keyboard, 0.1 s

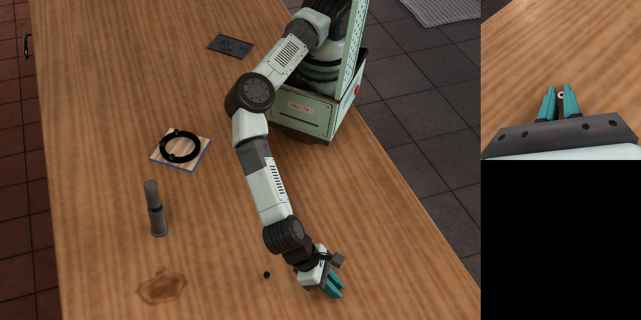R 232 1143 596, 60 78 -18, -29 1 -96, 15. Camera 1928, 0 75 66, 100 0 0

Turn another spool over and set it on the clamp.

> d1 s1 i1 j4 x6
